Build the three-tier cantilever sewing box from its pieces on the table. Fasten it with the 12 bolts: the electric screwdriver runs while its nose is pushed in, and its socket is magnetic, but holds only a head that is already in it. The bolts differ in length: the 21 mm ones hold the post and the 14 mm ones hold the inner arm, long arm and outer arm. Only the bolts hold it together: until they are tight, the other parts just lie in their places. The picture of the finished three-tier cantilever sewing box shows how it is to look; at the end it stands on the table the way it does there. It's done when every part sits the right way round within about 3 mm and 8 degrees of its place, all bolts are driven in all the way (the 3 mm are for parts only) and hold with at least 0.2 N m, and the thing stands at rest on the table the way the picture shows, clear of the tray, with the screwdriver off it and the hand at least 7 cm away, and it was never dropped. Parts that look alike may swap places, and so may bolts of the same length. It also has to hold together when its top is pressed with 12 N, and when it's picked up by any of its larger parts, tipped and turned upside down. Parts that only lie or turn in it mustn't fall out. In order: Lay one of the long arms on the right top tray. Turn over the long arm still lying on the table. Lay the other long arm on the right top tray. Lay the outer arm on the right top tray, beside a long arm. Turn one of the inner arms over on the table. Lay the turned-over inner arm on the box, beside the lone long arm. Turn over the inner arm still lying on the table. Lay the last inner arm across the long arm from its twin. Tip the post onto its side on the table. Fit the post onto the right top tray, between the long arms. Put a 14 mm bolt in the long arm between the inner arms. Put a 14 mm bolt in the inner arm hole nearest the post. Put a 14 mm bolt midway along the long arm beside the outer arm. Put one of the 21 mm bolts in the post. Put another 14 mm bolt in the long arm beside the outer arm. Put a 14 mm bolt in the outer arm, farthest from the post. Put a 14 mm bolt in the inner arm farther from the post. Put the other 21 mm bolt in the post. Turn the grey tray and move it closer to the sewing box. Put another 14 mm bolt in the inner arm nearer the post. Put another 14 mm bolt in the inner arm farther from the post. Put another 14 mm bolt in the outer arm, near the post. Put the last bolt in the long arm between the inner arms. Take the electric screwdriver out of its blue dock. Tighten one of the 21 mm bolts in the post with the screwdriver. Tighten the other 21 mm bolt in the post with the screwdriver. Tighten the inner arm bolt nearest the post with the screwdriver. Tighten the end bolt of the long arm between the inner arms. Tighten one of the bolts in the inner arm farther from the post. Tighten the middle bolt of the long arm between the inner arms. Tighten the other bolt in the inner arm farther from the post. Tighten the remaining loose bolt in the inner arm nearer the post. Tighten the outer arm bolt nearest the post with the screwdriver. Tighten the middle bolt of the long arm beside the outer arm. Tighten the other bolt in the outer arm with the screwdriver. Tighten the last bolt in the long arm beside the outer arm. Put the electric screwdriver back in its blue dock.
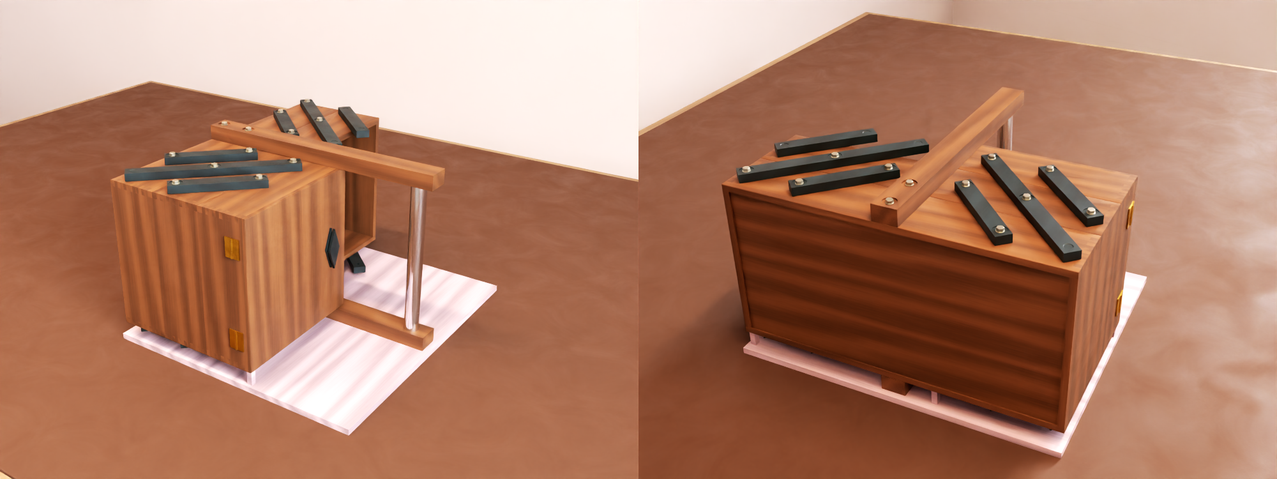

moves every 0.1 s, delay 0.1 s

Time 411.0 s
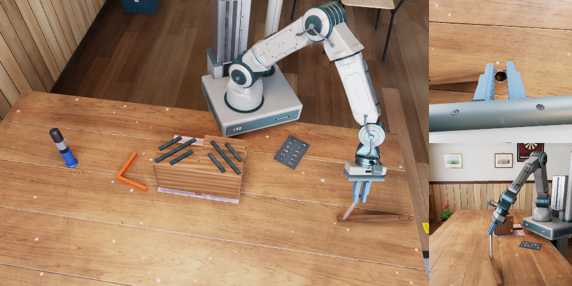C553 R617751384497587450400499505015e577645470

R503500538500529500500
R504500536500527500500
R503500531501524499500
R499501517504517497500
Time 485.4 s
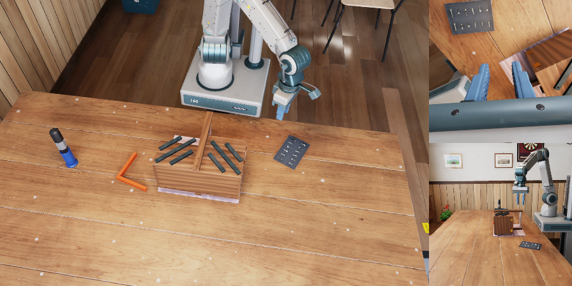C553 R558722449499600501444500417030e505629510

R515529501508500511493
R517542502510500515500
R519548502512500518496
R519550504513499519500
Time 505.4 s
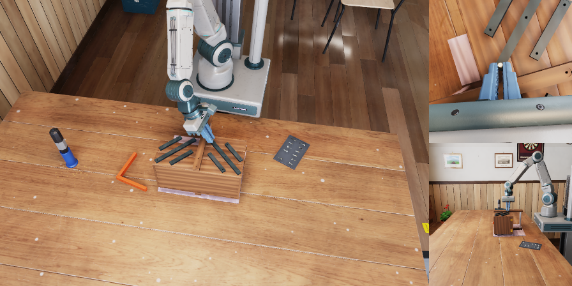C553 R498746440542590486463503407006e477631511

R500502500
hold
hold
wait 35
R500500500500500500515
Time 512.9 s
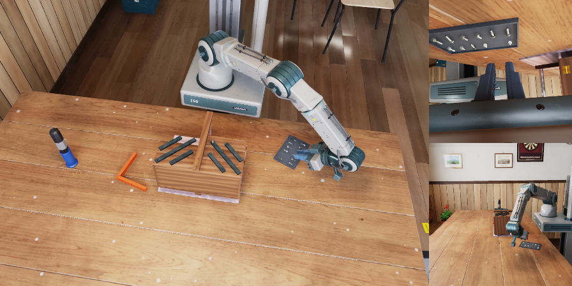C553 R580780451437559551437501422013e557695464

R498515521501500501500
R498511514
R499507507
hold
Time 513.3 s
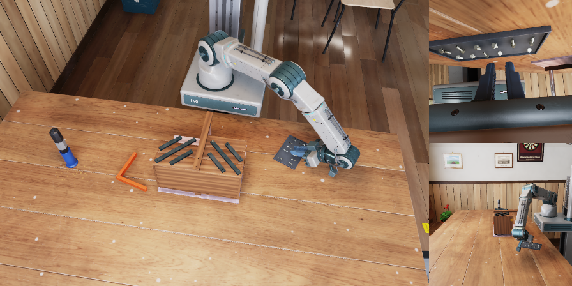C553 R579786459436557552437500422013e559697465

hold
R500500500
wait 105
R498501502
R492503506500501500500
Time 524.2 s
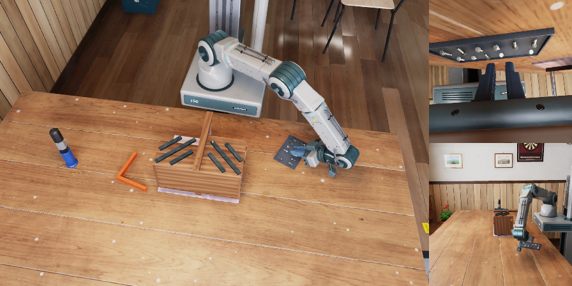C553 R579786459436557552437500422013e559697465

R487506510500502500500
R485508510
R489509508500501500500
R494509504
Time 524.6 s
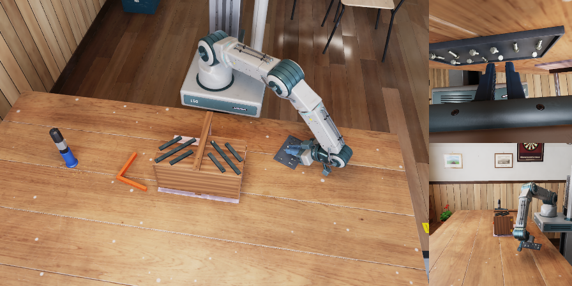C553 R575789463437557553436500423013e557694465

R498507501
R500504500
hold
R500500501500500500487
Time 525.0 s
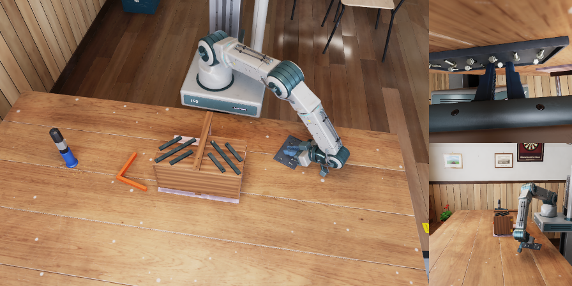C553 R574791463437557553435500424013e557695464

hold
hold
hold
hold
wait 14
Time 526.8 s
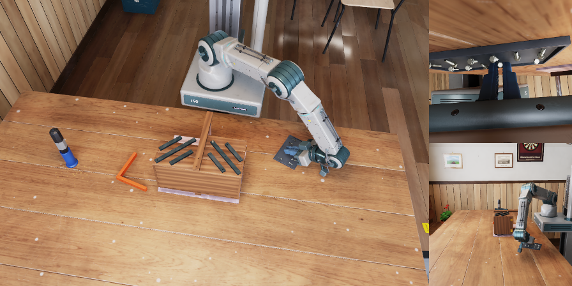C553 R574791464437557553435500424006e557695464

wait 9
R500492499
R500480499499500499500
R497464498497500494500
R494453497495499489500
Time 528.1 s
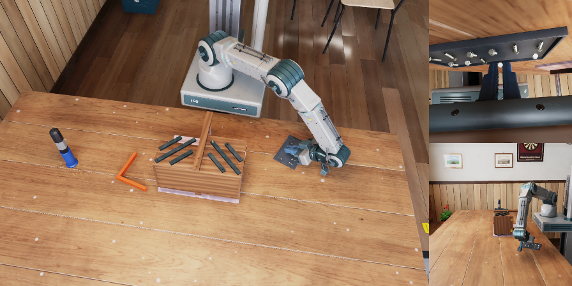C553 R574788463438557553435500424006e557692465

R488448494493498484500
R483449492491498483500
R477451489491498482500
R473453487491498482500
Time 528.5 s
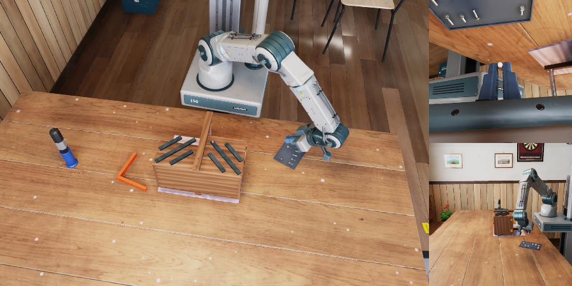C553 R570769461449573546438506422006e544667470

R468457485490497482500
R464460483490497482500
R460463482490497482500
R458466481490497482500
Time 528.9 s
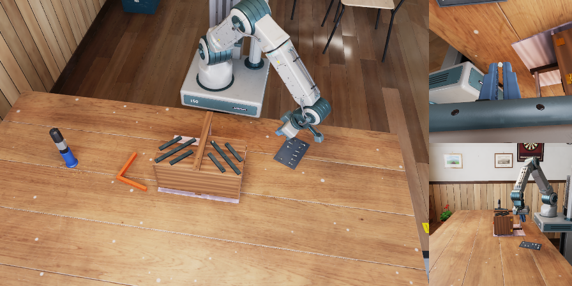C553 R558751455469589533443510419006e523645482

R456470481490497483500
R456474481489497483500
R454478480489497484500
R452480479489496484500
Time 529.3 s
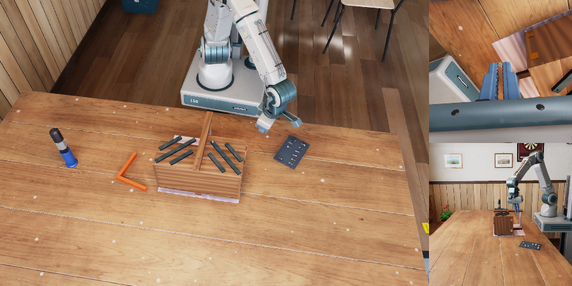C553 R540739447492598519449512415006e506633499

R450483478489496483500
R449487477488497483500
R449492478487497484500
R449497478487497484500
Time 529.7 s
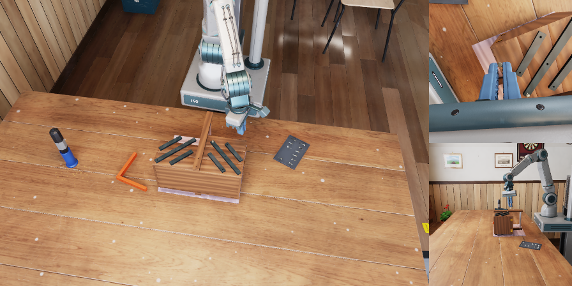C553 R521732438515599504456510411006e498629510

R453505480488496485500
R458512482490497487500
R469519486492498491500
R478523490495499495500
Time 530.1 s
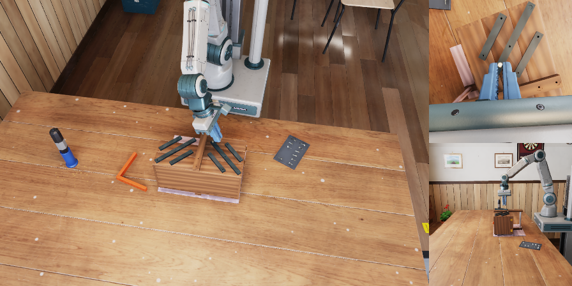C553 R502733430535593490462504408006e489630509

R488522495
R494517498
R498510500500500500500
hold
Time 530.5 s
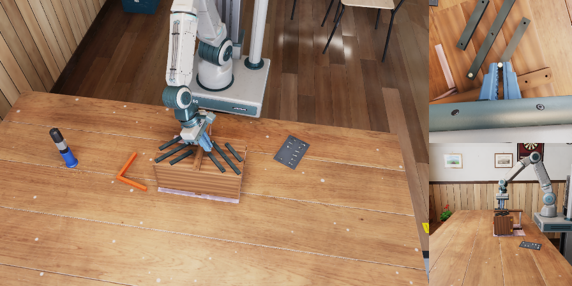C553 R496742427540591486463502407006e483633503

hold
hold
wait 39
R501502500
R501506500
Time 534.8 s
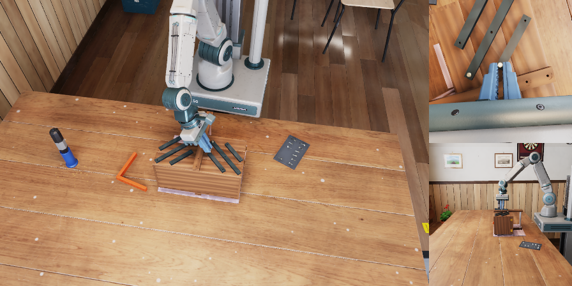C553 R496743427540591486463502407006e482633502

R501508499
R500507499
R500505500
R500503500
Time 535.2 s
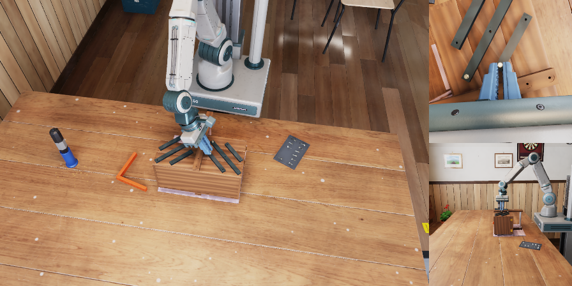C553 R496745427540591486463502407006e481634501

R500502500
hold
R500501501
R499501501
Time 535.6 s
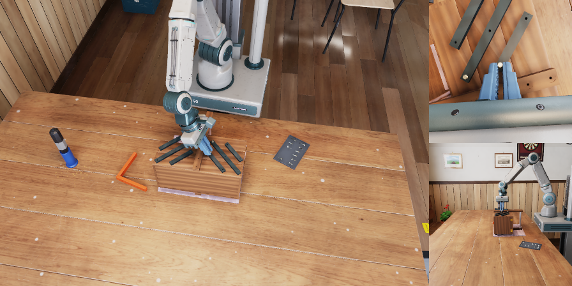C553 R496746427540591486463502407006e481634500

R499501500
hold
R500501500
R500502500
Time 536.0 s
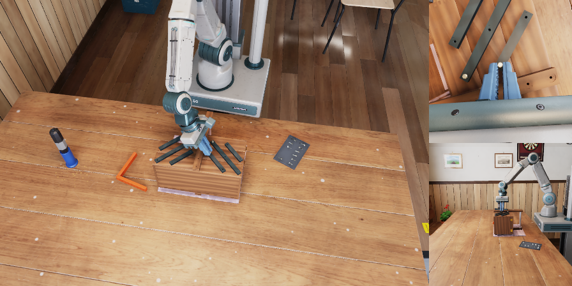C553 R496746427540591486463502407006e481635500

hold
R500502500
hold
hold
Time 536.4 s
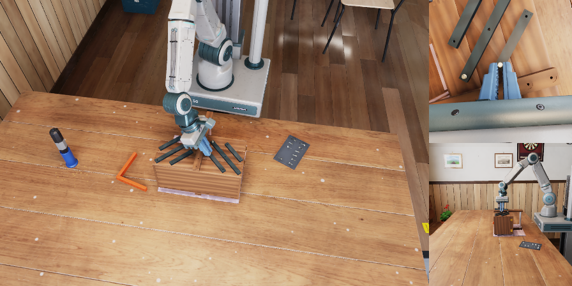C553 R496747427540591486463502407006e480635500

hold
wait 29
R500500500500500499514
R500500500500500499507
hold
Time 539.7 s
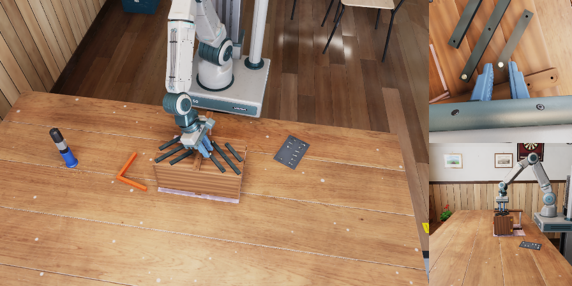C553 R496747427541590486463502407020e480635500

hold
hold
hold
hold
R500494500
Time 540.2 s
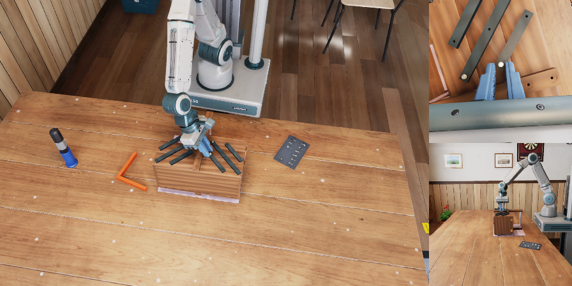C553 R496747427541590486463502407013e480635500

R501483500
R505473500501500502500
R512467499503500505500
R526471497506501509500
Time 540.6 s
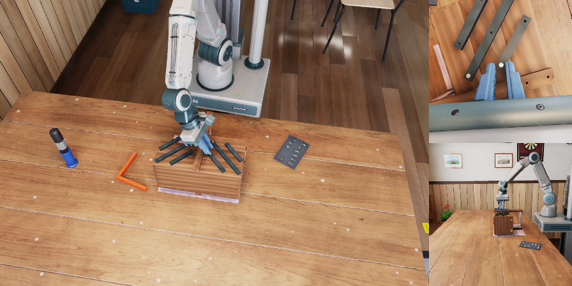C553 R496741427540591486463503407013e483633503

R540481496508501512500
R549493497509501515500
R551502498509502515500
R551508501509502515500
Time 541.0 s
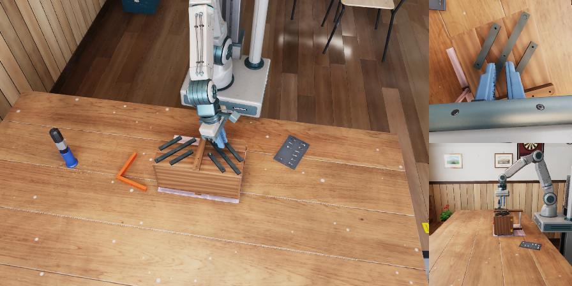C553 R510733426525597495461505408013e492631504

R551512504509502515500
R551515507509502516500
R550518510509502516500
R548520513509502515500
